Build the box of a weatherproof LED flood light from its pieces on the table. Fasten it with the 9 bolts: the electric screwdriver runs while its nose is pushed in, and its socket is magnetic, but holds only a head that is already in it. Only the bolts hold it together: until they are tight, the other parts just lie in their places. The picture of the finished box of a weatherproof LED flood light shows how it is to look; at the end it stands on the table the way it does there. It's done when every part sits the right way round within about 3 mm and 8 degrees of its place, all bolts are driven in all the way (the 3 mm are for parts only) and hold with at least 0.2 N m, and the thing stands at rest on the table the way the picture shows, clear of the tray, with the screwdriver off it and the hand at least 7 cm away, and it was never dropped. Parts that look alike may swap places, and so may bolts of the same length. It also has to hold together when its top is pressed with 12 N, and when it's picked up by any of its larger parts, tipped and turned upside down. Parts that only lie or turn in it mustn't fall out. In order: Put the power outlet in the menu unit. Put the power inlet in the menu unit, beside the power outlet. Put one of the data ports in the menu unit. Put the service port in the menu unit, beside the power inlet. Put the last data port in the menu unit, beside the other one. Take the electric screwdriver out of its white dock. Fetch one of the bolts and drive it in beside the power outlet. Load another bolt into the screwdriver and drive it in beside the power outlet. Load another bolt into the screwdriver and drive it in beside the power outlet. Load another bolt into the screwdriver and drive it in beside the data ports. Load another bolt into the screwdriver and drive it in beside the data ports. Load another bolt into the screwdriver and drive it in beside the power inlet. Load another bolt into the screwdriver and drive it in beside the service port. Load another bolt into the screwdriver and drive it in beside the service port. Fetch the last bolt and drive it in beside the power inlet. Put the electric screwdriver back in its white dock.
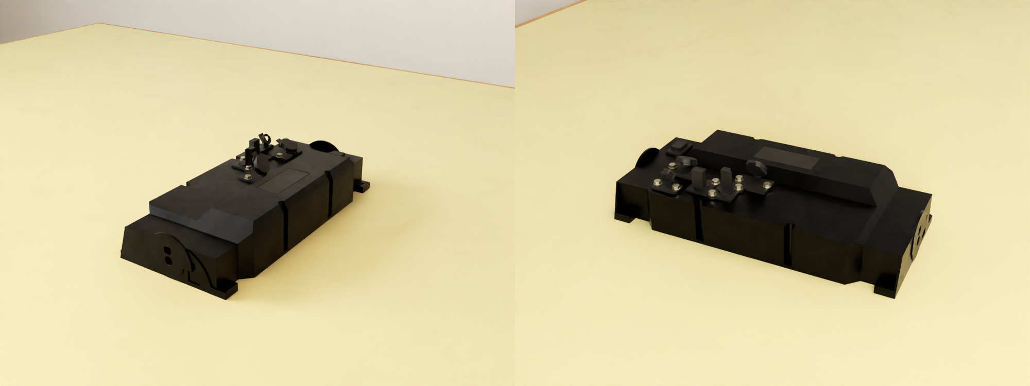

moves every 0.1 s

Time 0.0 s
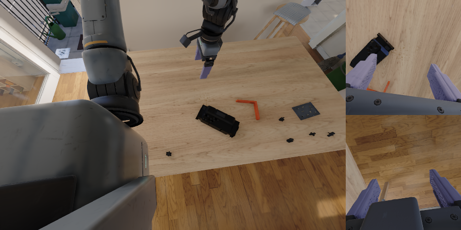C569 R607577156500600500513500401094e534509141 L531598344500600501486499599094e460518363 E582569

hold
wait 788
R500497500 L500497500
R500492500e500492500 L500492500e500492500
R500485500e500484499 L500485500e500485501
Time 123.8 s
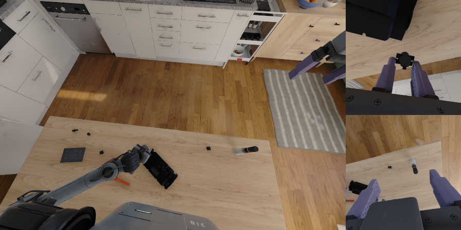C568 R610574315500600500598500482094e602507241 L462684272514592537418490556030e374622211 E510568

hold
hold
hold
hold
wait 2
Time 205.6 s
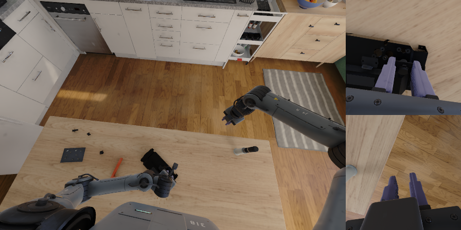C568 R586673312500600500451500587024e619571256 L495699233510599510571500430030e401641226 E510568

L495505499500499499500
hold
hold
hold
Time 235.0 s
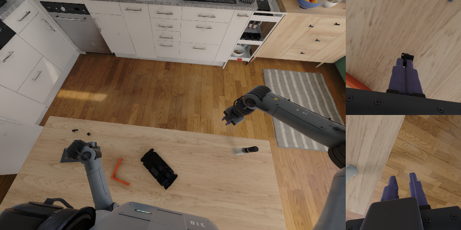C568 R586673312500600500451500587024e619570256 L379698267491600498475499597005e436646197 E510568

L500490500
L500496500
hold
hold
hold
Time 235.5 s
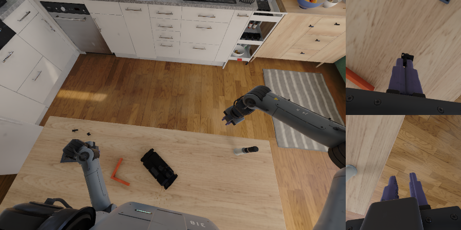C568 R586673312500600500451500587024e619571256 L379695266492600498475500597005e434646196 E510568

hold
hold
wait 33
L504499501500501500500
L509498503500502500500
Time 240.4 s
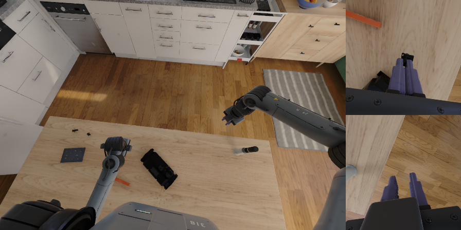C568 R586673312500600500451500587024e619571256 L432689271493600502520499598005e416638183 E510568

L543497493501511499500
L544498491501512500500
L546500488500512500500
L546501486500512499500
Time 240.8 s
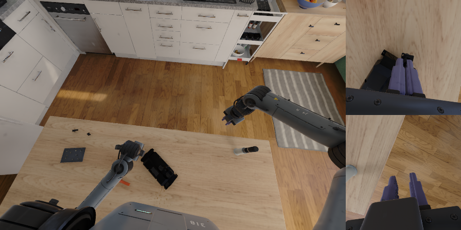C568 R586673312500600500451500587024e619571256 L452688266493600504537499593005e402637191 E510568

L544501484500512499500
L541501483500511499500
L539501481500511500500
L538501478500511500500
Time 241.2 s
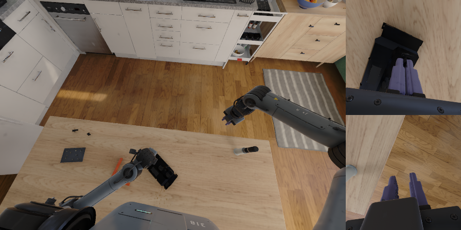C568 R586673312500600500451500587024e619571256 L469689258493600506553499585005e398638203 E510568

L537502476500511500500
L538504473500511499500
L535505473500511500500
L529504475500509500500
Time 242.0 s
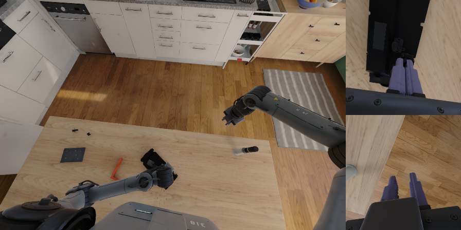C568 R586673312500600500451500587024e619571256 L489691241494600507569499572005e404643217 E510568

hold
hold
hold
hold
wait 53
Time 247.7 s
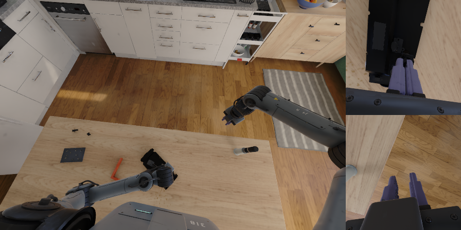C568 R586673312500600500451500587024e619571256 L489692241494600507569499572005e404643217 E510568

L500504500500501502500
L500512499499501507500
L501517500499501511500
L501515501500501511500
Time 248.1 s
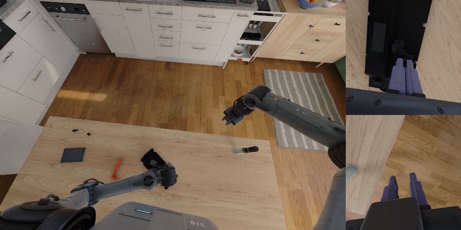C568 R586673312500600500451500587024e619571256 L489696241485599506570506571005e409645219 E510568

L500508501500500507500
hold
hold
hold
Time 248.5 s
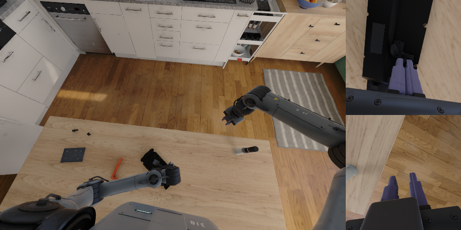C568 R586673312500600500451500587024e619571256 L489698241479598506569511571005e412646221 E510568

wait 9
L500501500
hold
L501501500
hold
L502501500
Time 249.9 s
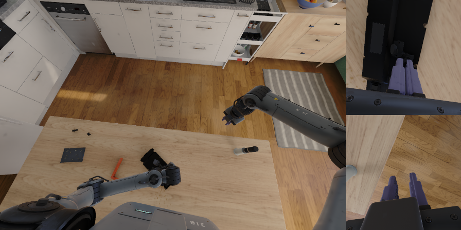C568 R586673312500600500451500587024e619571256 L490698241479598506569511571005e412646221 E510568

L502502500
L502502500500501499500
L501501500500501497500
L500502500500500495500
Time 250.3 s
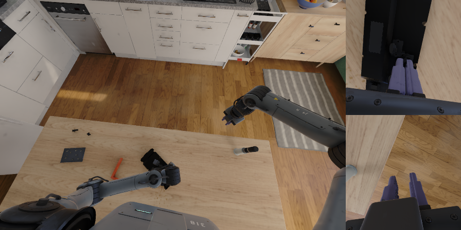C568 R586673312500600500451500587024e619571256 L490699241480598506570510571005e412646221 E510568

L500502500501500494500
L499501499501500493500
L499501500501500491500
L498502500500500492500
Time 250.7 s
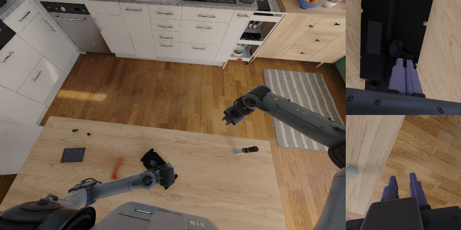C568 R586673312500600500451500587024e619571256 L489699241493599507571500571005e406644219 E510568

L499504500
L499506500
L499506500
L499504500
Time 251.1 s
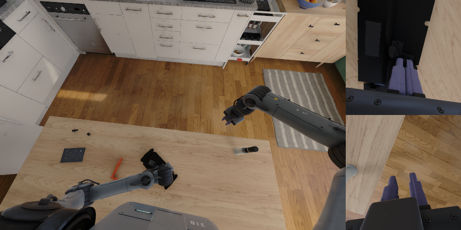C568 R586673312500600500451500587024e619571256 L489702241495600507571499571005e404643218 E510568

L500502500
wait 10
L499501500500500500514
L499501500500500500507
hold
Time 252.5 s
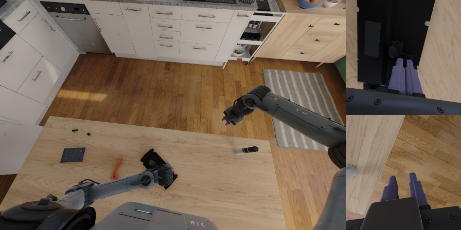C568 R586673312500600500451500587024e619571256 L489702241495600507571499571005e404643218 E510568

hold
hold
hold
hold
L501498500
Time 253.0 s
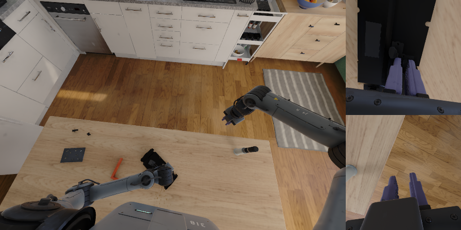C568 R586673312500600500451500587024e619571256 L489702241494600507571499571012e404643218 E510568

L501495499
L501489499
L501484500
L501480500
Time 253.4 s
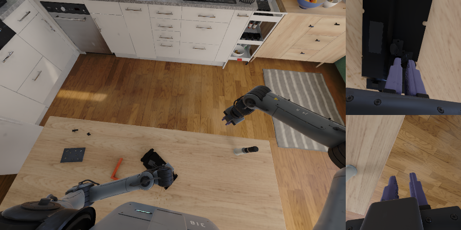C568 R586673312500600500451500587024e619571256 L489696241495600507571499571012e404643217 E510568

L501479499
L501484499
L500490500
L500495500
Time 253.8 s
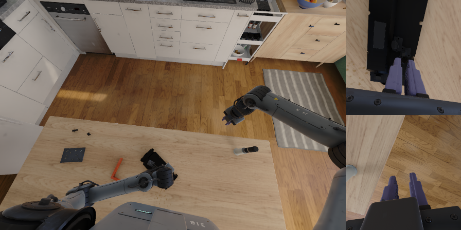C568 R586673312500600500451500587024e619571256 L490690241495600507571499571012e405643217 E510568

hold
hold
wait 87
L499500500500500500540
L494500502500499500540
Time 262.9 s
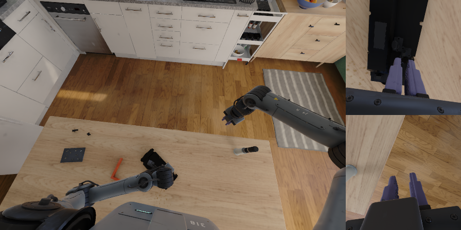C568 R586673312500600500451500587024e619571256 L489690241495600507570499571012e405643217 E510568

L487500505500497499540
L477501509500494499540
L469501512500493499529
L461502516500491499500
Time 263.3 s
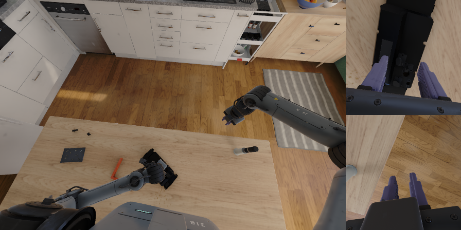C568 R586673312500600500451500587024e619571256 L478690245496600506564498577056e397639211 E510568

L457503517500490499500
L457502517500489499500
L458501517501489499500
L457501519501490499500
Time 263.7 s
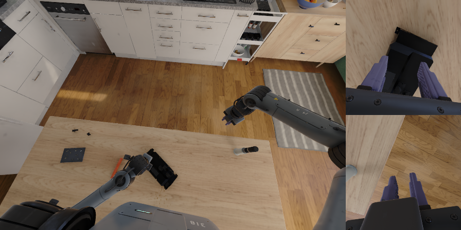C568 R586673312500600500451500587024e619571256 L459691253497600505550497586056e392632194 E510568

L456500520501490499500
L455501519500489500500
L454501520500489500500
L454501519501490500500e558508481
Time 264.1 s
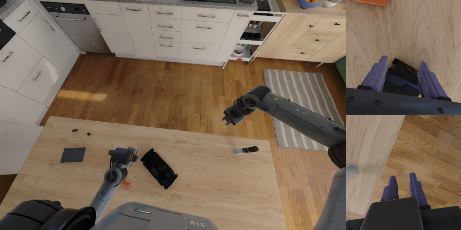C568 R586673312500600500451500587024e619571256 L439691261497600505536497593056e412632174 E510568

L455501516501490500500
L456501517500489500500
L458502518500489500500
L460502518500490499500
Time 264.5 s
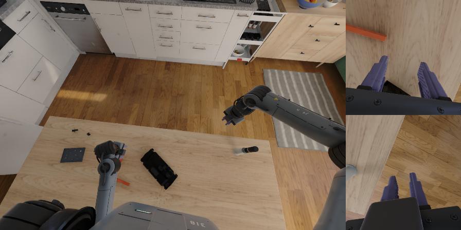C568 R586673312500600500451500587024e619570256 L419692268498600504521496598056e435637176 E510568

L460502517500490499500e515516532
L460501519500490500500
L458501520499490500500
L457501519499489499500
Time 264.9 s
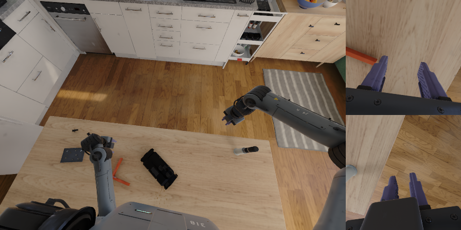C568 R586673312500600500451500587024e619570256 L401692276498600503505497600056e439644192 E510568

L457501518500489499500
L457501518500490500500
L456501518500490500500
L456501519500490500500
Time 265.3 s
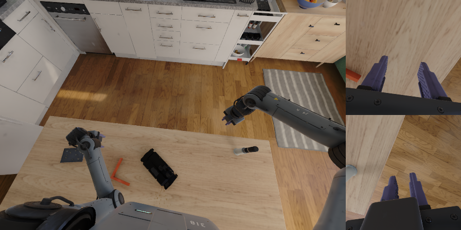C568 R586673312500600500451500587024e619570256 L382693284499600503489497599056e435648209 E510568

L457501519499490500500
L456501518499489500500
L455500518500489500500
L457500518500490500500
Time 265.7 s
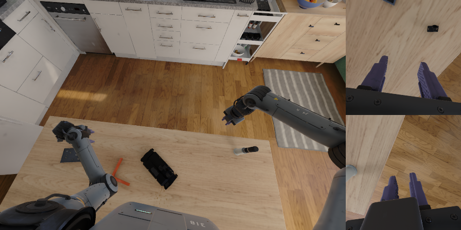C568 R586673312500600500451500587024e619570256 L362693292500600502473498596056e424648224 E510568

L459500518499490500500
L461501516499491500500
L466501513500492500500
L476501509500494500500
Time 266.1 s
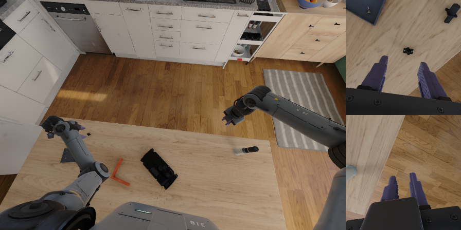C568 R586673312500600500451500587024e619570256 L346694299501600501461499592056e413644238 E510568

L486500505500496500500
L494500502
hold
hold
hold
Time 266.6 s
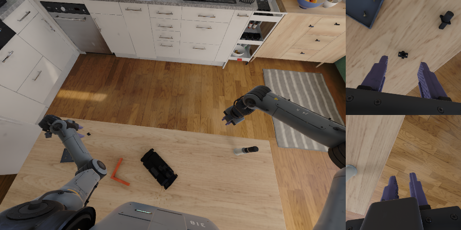C568 R586673312500600500451500587024e619570256 L344694299501600501459499591056e410642240 E510568

hold
hold
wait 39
L499504500
L499517500500499501500
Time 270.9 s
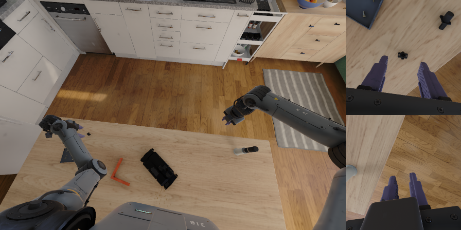C568 R586673312500600500451500587024e619570256 L343695299500600501458499591056e410642240 E510568

L500533500499499501500
L504540501500499500500
L505531502
L503515501
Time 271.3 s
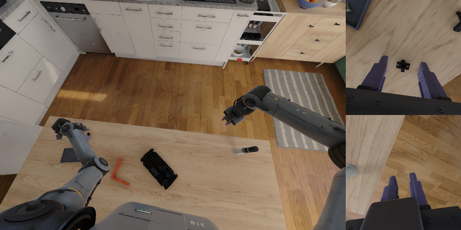C568 R586673312500600500451500587024e619570256 L345710300500600501457500590056e413642243 E510568

hold
hold
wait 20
L500500500500500500460
L500500500500500500460
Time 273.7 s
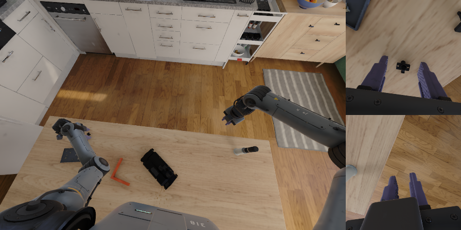C568 R586673312500600500451500587024e619570256 L344710300500600501457499590056e413642243 E510568

L500500500500500500460
L500500500500500500460
L500500500500500500462
hold
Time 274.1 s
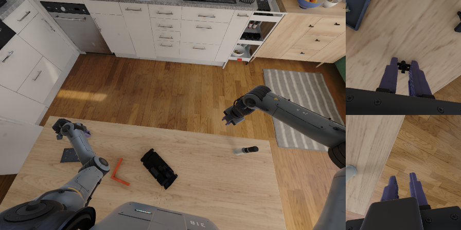C568 R586673312500600500451500587024e619570256 L344710300500600501457499590023e413642243 E510568

hold
L500498500
L501494500
L501489500
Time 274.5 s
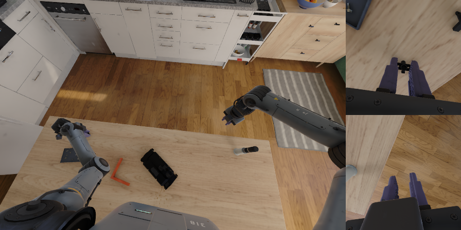C568 R586673312500600500451500587024e619570256 L345708300500600501457499590023e413643243 E510568

L501483500
L500479500
L499479500
L500484500
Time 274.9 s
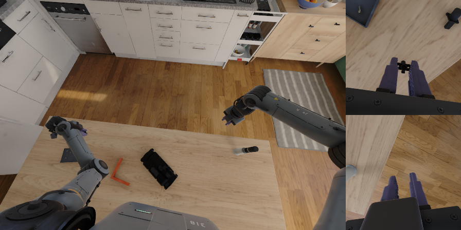C568 R586673312500600500451500587024e619570256 L345699300500600501457499590023e412643241 E510568

L500489500
L500495500
L500498500
hold
hold
